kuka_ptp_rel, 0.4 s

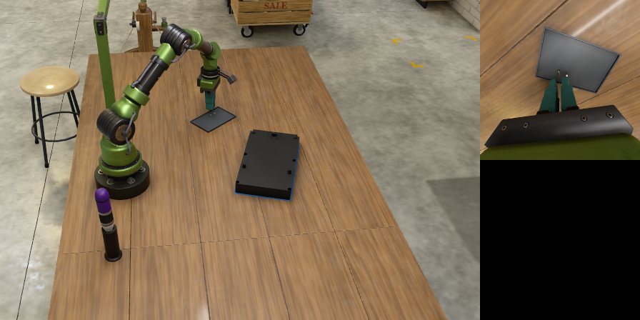R joints -32 44 26 87 -39 63 -110, 316 372 801, 0 0 -100, -39 -92 0, 11. Camera 143 -1389 1902, 13 78 -61, 99 -14 3

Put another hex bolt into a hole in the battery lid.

PTP_REL {A1 0.26, A2 0.15, A3 0.01, A4 -0.16, A5 -0.08, A6 0.03, A7 -0.52}
